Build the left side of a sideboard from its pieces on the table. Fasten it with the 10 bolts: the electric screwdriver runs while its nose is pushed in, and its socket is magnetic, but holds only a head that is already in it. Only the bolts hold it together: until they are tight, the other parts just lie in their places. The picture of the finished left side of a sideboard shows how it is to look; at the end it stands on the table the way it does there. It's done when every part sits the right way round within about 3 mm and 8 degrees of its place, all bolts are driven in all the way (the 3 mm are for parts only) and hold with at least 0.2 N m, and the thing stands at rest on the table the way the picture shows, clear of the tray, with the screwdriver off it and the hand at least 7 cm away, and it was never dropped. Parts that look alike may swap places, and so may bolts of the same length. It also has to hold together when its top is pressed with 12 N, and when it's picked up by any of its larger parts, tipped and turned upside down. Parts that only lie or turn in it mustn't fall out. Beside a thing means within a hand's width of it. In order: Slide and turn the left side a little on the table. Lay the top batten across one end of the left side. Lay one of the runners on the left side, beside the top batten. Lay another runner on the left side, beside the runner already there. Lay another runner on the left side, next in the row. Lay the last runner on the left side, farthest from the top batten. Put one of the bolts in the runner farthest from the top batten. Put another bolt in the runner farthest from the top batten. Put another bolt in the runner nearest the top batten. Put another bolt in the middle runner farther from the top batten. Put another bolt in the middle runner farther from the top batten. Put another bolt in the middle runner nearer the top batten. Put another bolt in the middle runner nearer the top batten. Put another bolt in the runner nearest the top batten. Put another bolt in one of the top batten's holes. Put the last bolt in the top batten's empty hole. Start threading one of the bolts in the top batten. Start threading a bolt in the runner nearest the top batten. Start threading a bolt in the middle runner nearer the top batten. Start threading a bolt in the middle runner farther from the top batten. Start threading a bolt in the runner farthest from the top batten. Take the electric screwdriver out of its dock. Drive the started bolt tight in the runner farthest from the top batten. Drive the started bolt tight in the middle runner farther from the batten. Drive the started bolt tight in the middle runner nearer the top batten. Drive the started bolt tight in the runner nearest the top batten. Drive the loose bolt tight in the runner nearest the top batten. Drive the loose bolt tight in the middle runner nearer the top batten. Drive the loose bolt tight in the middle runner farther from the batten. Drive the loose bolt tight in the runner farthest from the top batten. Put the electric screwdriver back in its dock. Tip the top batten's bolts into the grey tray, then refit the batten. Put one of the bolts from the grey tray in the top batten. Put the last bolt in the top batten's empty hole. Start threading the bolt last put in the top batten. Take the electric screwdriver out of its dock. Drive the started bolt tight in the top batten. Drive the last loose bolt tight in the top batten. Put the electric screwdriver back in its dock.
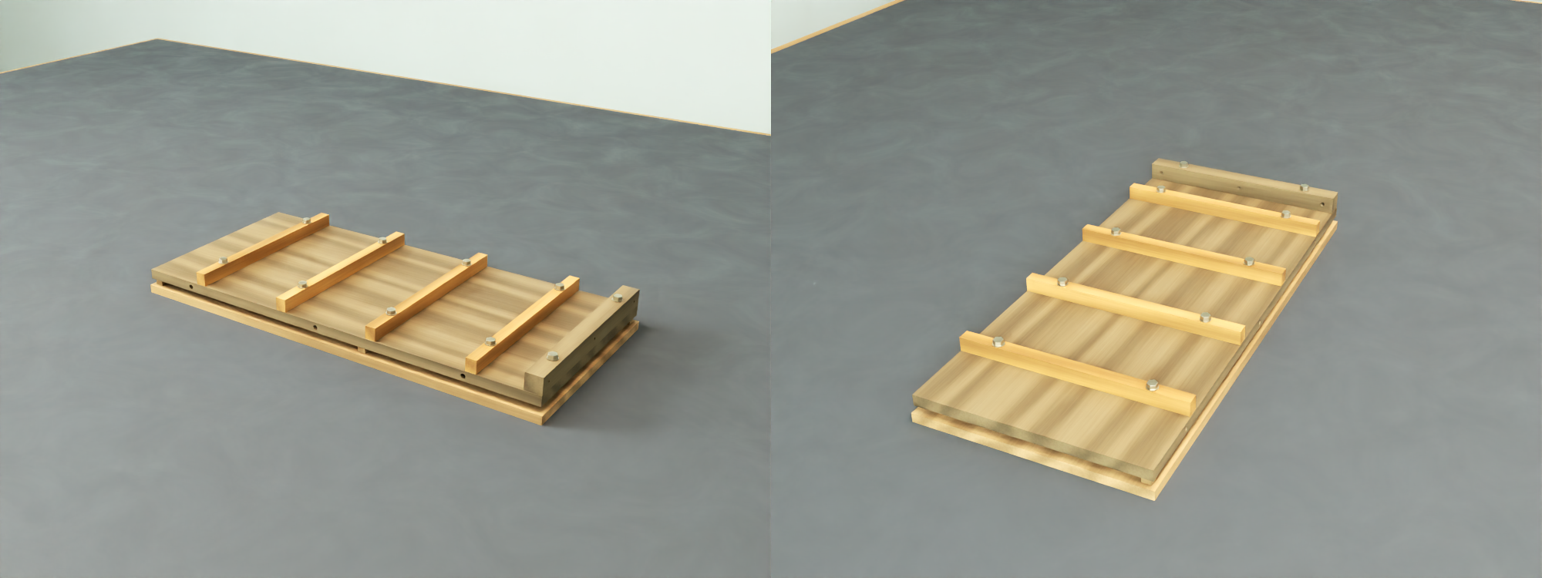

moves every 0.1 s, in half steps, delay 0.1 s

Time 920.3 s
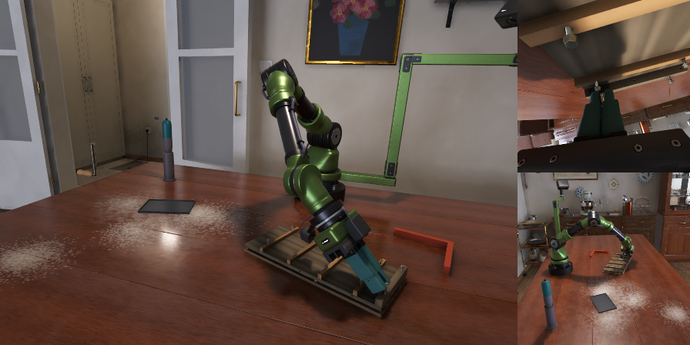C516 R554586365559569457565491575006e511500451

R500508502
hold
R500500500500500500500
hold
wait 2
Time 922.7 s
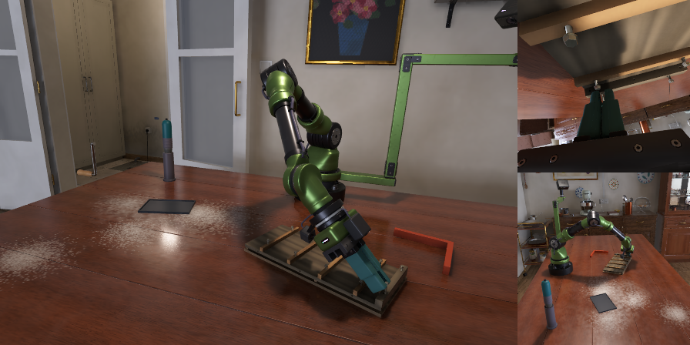C516 R554585364559569457565491575006e511499451

R500502500
hold
hold
hold
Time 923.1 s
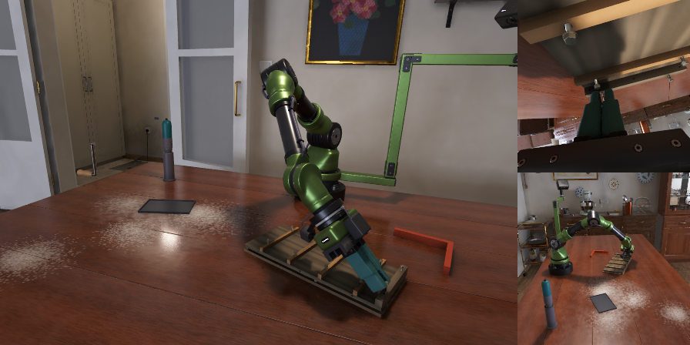C516 R554585365559569457565491575006e511500451

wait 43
R500502500
R500504502
R500504500
R500504500
R500506500
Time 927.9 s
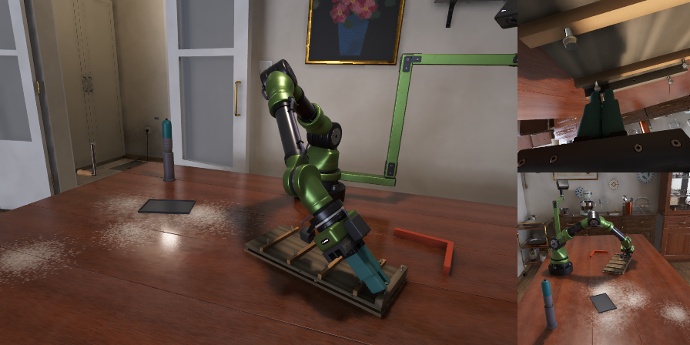C516 R554586365559568457565491575006e511500451

hold
R500500500
hold
hold
